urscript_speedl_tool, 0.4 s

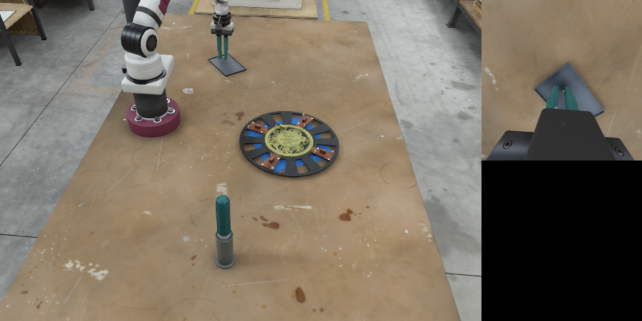R -70 779 1429, -1 100 0, 98 1 -21, 12. Camera 1563, 0 69 72, 100 0 0

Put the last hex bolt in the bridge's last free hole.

speedl(in_tool([0.000, 0.000, 0.019, 0.00, 0.00, 0.04]), a=5)
rq_move(254)
